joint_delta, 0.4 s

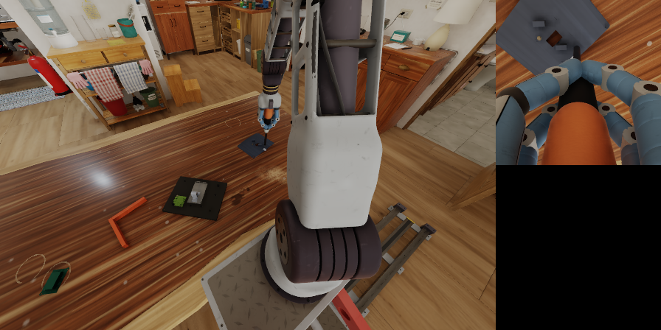R joints 31 33 105 -1 43 92, 750 -280 913, -2 -1 -100, -53 -85 1, 0, tips 20 -3 145, 18 8 146, -18 6 145, -18 -6 146. Torso joints 403. Base. Head -34 50. Camera 279 147 1369, 53 -36 -77, -56 -83 0

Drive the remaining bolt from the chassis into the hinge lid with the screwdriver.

R500503501500495500500t498511494i500484492m500484492r500516492
